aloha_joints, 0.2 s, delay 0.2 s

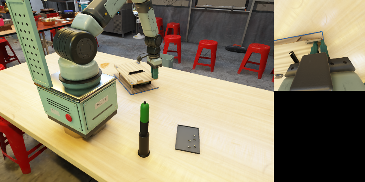R joints 7 50 -2 108 -1 18 24, 474 -115 81, 8 -5 -100, -53 -85 0, 12. Camera -430 -567 579, 72 46 -51, 54 -84 -1
[0.128, 0.867, -0.043, 1.878, -0.010, 0.310, 0.414, 0.13]

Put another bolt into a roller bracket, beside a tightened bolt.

[0.127, 0.858, -0.043, 1.882, -0.009, 0.316, 0.414, 0.15]
